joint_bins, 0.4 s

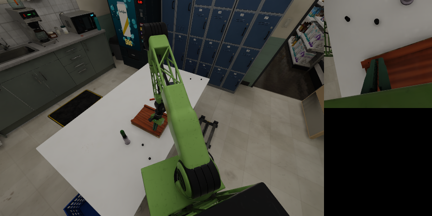R joints 2 60 138 87 20 141, 509 68 68, -30 36 -89, 80 60 -3, 6. Torso joints 807. Base. Head -19 50. Camera 13 169 964, 61 -21 -77, -33 -94 0

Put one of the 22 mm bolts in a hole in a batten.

128 130 127 131 128 125 0 128 128 128 128 128 128
